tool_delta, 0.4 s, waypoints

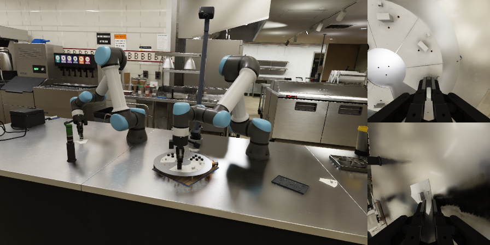R -694 503 1478, 34 76 -55, -41 64 65, 13. L 2 461 994, 1 100 -2, 7 -2 -100, 7. Camera 532, 1 25 97, 100 -5 0

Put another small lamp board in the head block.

R500498480498499499501 L500500500500500500497
